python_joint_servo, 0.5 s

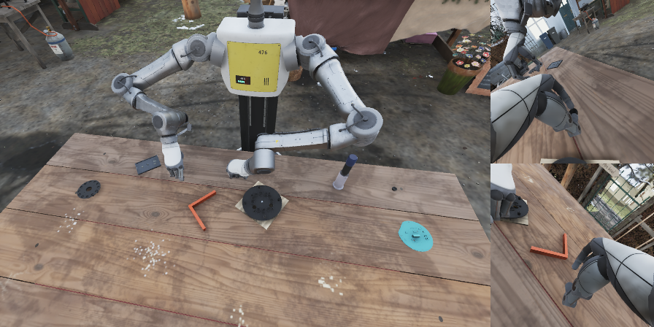R joints 27 67 -49 135 33 -65 54, 524 -249 103, 0 0 -100, 94 35 0, 18, tips 16 27 122, 17 75 124, 7 47 80, -11 44 71. L joints 69 43 -86 115 94 -38 -23, 467 -20 57, -14 -6 -99, 17 98 -9, 4, tips 17 -37 122, 19 -66 123, 7 -48 68, -11 -47 60. Torso joints 701. Base. Camera 1037 129 870, -62 -12 -78, -17 99 -2
right.servo_j([0.469, 1.176, -0.851, 2.363, 0.568, -1.128, 0.936])
right.gripper.move(0.018)
right.move_thumb(0.016, 0.027, 0.122)
right.move_index(0.017, 0.075, 0.124)
right.move_middle(0.007, 0.047, 0.080)
right.move_ring(-0.011, 0.044, 0.071)
left.servo_j([1.202, 0.754, -1.496, 2.013, 1.641, -0.658, -0.408])
left.gripper.move(0.004)
left.move_thumb(0.017, -0.037, 0.122)
left.move_index(0.019, -0.066, 0.123)
left.move_middle(0.007, -0.048, 0.068)
left.move_ring(-0.011, -0.047, 0.060)
torso.move(0.701)
base.move(0.000, 0.000, 0.000)

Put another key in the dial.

right.servo_j([0.470, 1.176, -0.852, 2.363, 0.568, -1.129, 0.937])
left.servo_j([1.134, 0.877, -1.486, 2.020, 1.330, -0.550, 0.017])
left.gripper.move(0.000)
left.move_thumb(0.018, -0.044, 0.120)
left.move_index(0.020, -0.060, 0.121)
left.move_ring(-0.012, -0.047, 0.060)
